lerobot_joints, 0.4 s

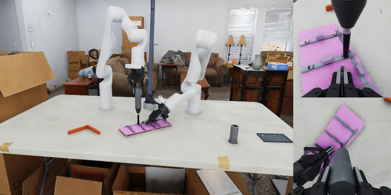R joints 52 23 13 91 -6 67 -53, 389 -23 234, -1 -1 -100, -26 -97 1, 37. L joints 0 56 -17 140 -133 49 -153, 379 36 39, 21 -76 -61, -97 -26 -1, 2. Camera 1583 190 542, -95 -13 -28, -13 99 0
{"right_j1.pos": 52.1, "right_j2.pos": 23.4, "right_j3.pos": 13.3, "right_j4.pos": 91.4, "right_j5.pos": -5.7, "right_j6.pos": 66.5, "right_j7.pos": -52.6, "right_grip.pos": 43, "left_j1.pos": 0.0, "left_j2.pos": 56.2, "left_j3.pos": -16.8, "left_j4.pos": 140.0, "left_j5.pos": -133.3, "left_j6.pos": 49.3, "left_j7.pos": -153.5, "left_grip.pos": 2}

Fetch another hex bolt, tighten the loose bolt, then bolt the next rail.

{"right_j1.pos": 52.0, "right_j2.pos": 23.6, "right_j3.pos": 13.3, "right_j4.pos": 91.8, "right_j5.pos": -5.9, "right_j6.pos": 65.9, "right_j7.pos": -52.5, "right_grip.pos": 0, "left_j1.pos": 0.4, "left_j2.pos": 56.7, "left_j3.pos": -16.7, "left_j4.pos": 139.8, "left_j5.pos": -133.5, "left_j6.pos": 49.1, "left_j7.pos": -153.4, "left_grip.pos": 0}
